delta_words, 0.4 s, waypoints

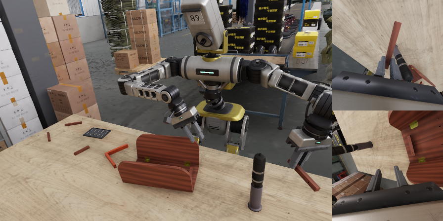R 77 508 777, 45 85 -27, -77 52 37, 36. L 356 484 552, -20 97 12, -96 -17 -24, 13. Base. Camera 1462, -4 43 90, 100 10 0

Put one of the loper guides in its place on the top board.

R right 14 up 10 away 9 tipnear 4 cw 3 tipright 11 L left 40 up 68 away 48 tipaway 1 cw 11 tipleft 9 close 13 B500500500
